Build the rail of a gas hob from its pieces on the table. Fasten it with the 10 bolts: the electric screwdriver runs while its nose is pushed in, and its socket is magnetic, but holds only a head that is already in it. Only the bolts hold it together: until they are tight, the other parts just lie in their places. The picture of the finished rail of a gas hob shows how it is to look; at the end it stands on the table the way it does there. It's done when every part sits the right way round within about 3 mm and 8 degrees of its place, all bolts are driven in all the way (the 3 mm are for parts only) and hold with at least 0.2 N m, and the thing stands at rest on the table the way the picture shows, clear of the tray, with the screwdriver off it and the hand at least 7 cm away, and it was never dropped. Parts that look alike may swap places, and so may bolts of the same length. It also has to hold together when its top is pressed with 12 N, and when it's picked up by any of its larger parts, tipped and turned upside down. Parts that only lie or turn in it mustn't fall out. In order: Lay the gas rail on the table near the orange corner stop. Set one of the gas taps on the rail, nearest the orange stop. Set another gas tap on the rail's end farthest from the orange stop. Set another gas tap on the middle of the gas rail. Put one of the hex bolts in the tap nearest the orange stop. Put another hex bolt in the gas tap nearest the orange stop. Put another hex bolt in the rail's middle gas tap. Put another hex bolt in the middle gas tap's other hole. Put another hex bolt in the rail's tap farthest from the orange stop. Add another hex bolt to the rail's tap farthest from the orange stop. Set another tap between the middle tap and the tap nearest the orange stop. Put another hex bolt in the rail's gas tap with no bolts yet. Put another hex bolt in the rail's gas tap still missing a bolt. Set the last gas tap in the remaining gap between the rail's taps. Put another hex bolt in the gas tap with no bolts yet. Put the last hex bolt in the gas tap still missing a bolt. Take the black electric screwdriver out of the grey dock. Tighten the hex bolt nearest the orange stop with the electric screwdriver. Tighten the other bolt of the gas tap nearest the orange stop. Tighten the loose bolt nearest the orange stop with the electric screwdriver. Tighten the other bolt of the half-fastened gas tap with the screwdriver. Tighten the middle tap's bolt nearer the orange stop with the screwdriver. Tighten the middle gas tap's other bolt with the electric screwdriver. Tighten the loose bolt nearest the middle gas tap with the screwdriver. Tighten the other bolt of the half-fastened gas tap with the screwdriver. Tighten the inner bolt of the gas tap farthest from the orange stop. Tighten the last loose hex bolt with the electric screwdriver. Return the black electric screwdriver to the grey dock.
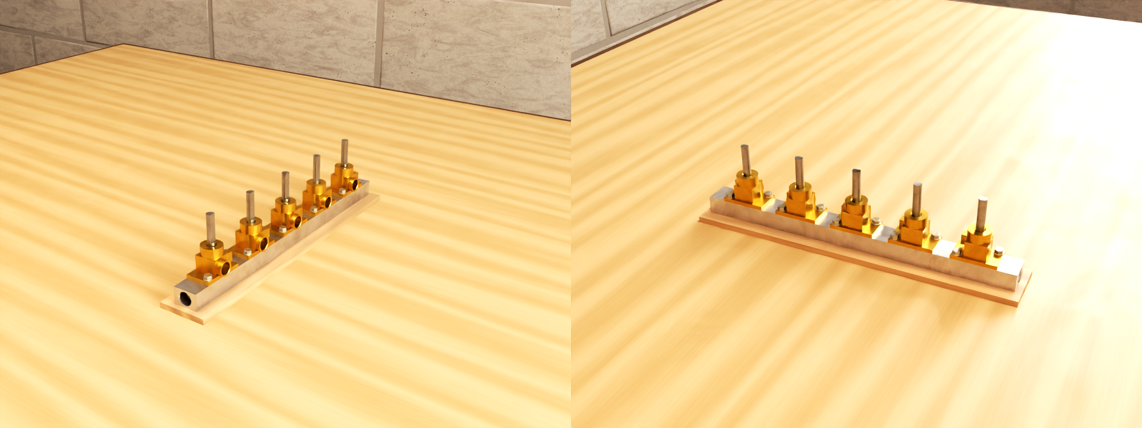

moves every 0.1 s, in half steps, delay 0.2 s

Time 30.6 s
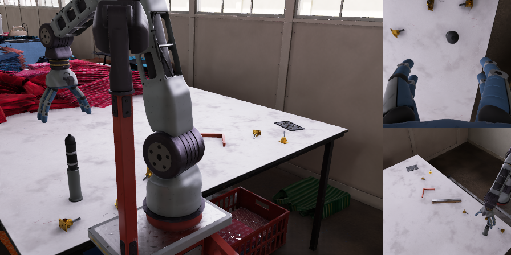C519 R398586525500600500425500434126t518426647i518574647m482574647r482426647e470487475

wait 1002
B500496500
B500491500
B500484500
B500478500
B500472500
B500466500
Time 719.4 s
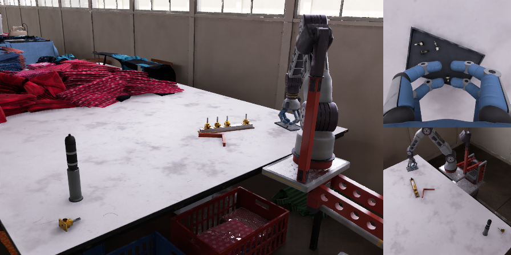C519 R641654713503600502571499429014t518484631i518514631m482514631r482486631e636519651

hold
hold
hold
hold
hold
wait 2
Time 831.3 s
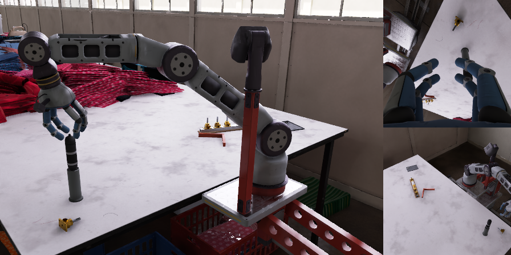C519 R415588481519596520403514522031t518476646i518524647m482524647r482476647e491539503

R506606496494530518500
R506608502494530518500
R506608502494528516500
R508606500494524514500
R506602500494522512500
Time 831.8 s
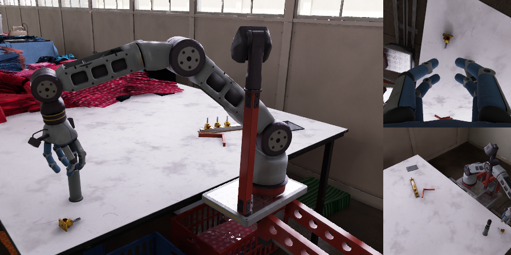C519 R414614475506599513413499550031t518476646i518524647m482524647r482476647e496534503

R504588500496518510500
R502572500496514508500
R502554498496510506500
R502538500498506504500
hold
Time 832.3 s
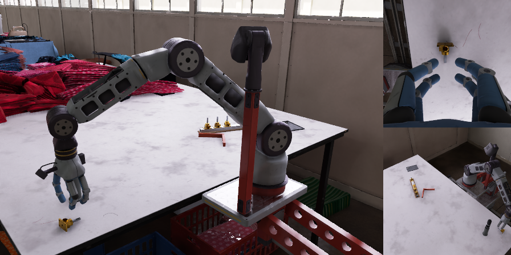C519 R415639475498600509424493565031t518476646i518524647m482524647r482476647e495535502

R500504500
hold
hold
hold
hold
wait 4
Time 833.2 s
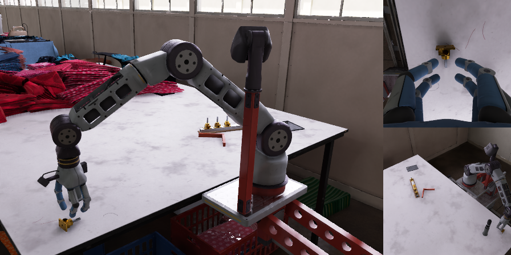C519 R415644475497600508426492567031t518476646i518524647m482524647r482476647e494536502

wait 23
R500502500
R502508502
R502514502
R502518502
R502522502
R502526502498500500500
R502528500
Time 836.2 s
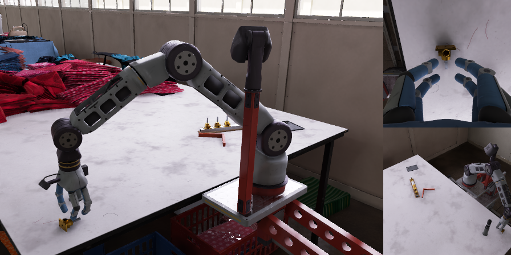C519 R416647475497600508426492567031t518476646i518524647m482524647r482476647e493537502

R500524500
R500518500
R500510500
R500506500
R500504500
